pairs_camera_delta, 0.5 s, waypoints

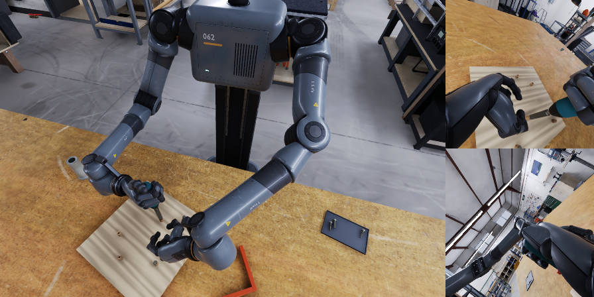R -156 91 605, 93 -35 4, 28 66 -69, 0, tips 69 94 79, 24 45 85, 6 40 80, -12 35 73. L -176 243 657, -42 -27 86, 70 -71 12, 10, tips 17 -28 108, 26 -65 109, 6 -44 75, -13 -40 67. Base. Camera 1542, 2 -65 -76

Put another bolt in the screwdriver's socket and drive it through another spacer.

R: position x=+0 y=+2 z=+3 rotation rx=-0.1 ry=-0.2 rz=+0.2 thumb thumb_x=-3 thumb_y=+2 thumb_z=+1 index index_x=+0 index_y=-1 index_z=-6 middle middle_x=+0 middle_y=+0 middle_z=-6 ring ring_x=+0 ring_y=+2 ring_z=-5 | L: position x=+0 y=+0 z=+0 grip=+1 thumb thumb_x=+0 thumb_y=+0 thumb_z=+0 index index_x=+0 index_y=+0 index_z=+0 middle middle_x=+0 middle_y=+0 middle_z=-1 ring ring_x=+0 ring_y=+0 ring_z=+0
